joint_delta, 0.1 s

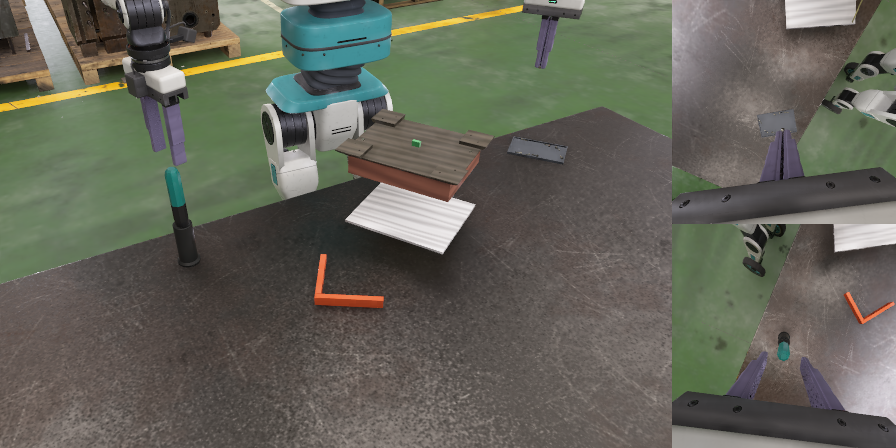R joints 103 72 -98 74 -87 96 -107, 462 -535 263, 0 0 -100, 94 34 0, 60. L joints 70 74 -56 110 -91 105 -15, 400 390 262, -1 1 -100, -76 -65 0, 2. Torso joints 403. Base. Camera 1467 -652 802, -73 33 -59, 42 91 0

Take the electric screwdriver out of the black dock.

R492502498501500491499500 L500500500500500500500498 B500500500
